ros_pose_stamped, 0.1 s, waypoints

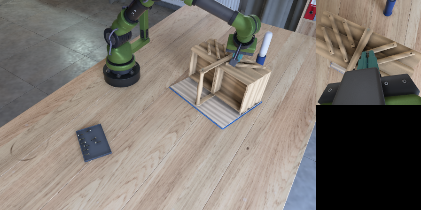R 459 163 955, -19 49 -85, 94 33 -2, 6. Camera 708 -728 1533, -41 59 -69, 82 57 1
pose: {position: {x: 0.4586, y: 0.1629, z: 0.9550}, orientation: {x: -0.560, y: -0.783, z: -0.150, w: 0.226}}
gripper: {position: 0.0061}

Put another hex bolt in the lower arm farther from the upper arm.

pose: {position: {x: 0.4595, y: 0.1634, z: 0.9566}, orientation: {x: -0.562, y: -0.782, z: -0.151, w: 0.222}}
gripper: {position: 0.0000}
